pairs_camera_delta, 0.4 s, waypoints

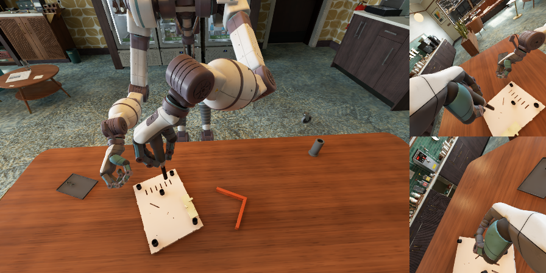R -303 180 714, 75 62 -25, -65 76 -7, 0, tips 24 51 133, 28 65 135, 9 55 83. L -130 61 541, 8 77 64, 95 -26 19, 18, tips 22 -38 152, 34 -80 154, 8 -74 154. Base. Camera 1487, -2 -73 -68

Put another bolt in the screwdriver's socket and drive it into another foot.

R: position x=+50 y=+0 z=-11 rotation rx=-14.1 ry=-3.2 rz=-10.8 thumb thumb_x=+0 thumb_y=+3 thumb_z=-1 index index_x=+0 index_y=-2 index_z=-1 middle middle_x=+0 middle_y=+0 middle_z=+3 | L: position x=+0 y=-1 z=-1 grip=-15 thumb thumb_x=+6 thumb_y=-32 thumb_z=-13 index index_x=-4 index_y=+23 index_z=-9 middle middle_x=+0 middle_y=+6 middle_z=-2 | base forward=+0 left=+0 turn_left=+0.0
